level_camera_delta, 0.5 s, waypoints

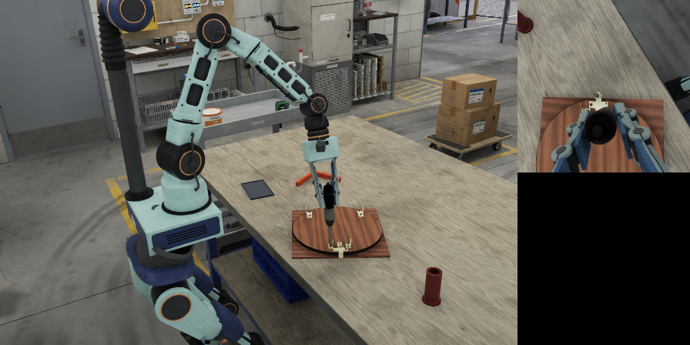R 165 688 1294, 11 95 -30, -98 5 -22, 30. Base. Camera 1635, -3 41 91, 100 6 0

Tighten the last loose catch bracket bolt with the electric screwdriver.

R500508500500500501485 B500500500
